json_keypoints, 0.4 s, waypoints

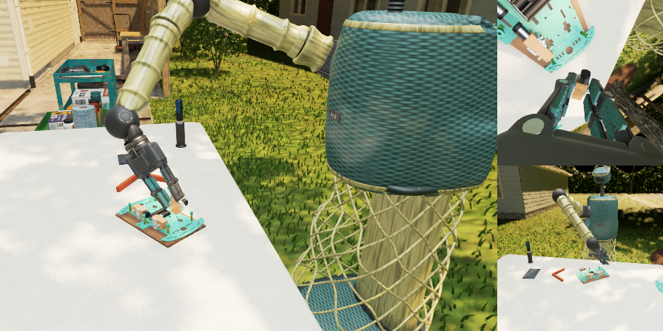R 688 52 126, -44 44 -78, -80 20 57, 25. Base. Camera 777 937 599, -29 -87 -40, -95 31 3
{"arm": {"points": [741.5, -1.0, 219.6, 706.3, 47.0, 113.0, 670.4, 56.3, 138.6]}, "base": [0.0, 0.0, 0.000]}

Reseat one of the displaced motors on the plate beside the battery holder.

{"arm": {"points": [720.0, -40.2, 220.7, 693.2, 12.3, 114.8, 661.0, 7.8, 126.3]}}
